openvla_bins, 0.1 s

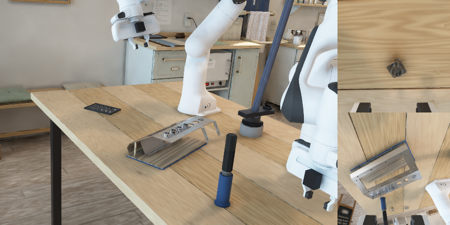R -114 -274 1588, 27 96 3, 87 -26 42, 34. L 365 211 952, -8 94 32, 53 31 -79, 46. Camera 595, 8 -95 -31

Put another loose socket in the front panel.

128 128 128 128 128 128 109 128 129 128 128 127 128 146
